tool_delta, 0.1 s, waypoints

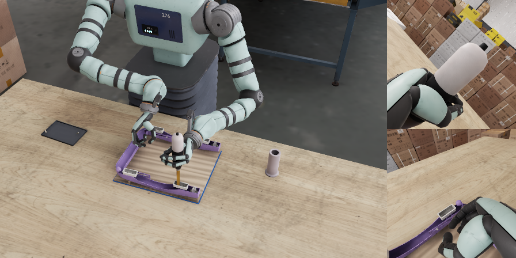R -148 1021 1125, 41 63 -66, -91 28 -30, 2, tips 15 28 90, 15 51 92, 5 36 62. L -85 949 987, -92 0 -40, -40 -8 91, 0, tips 13 -31 102, 17 -37 103, 4 -35 101. Base. Camera 1132, 0 64 77, 100 -1 0

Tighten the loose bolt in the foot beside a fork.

R488519474490496513499t500500500i500500500m501500499 L495499500500500500500t506483494i497522486m500500500 B501500500
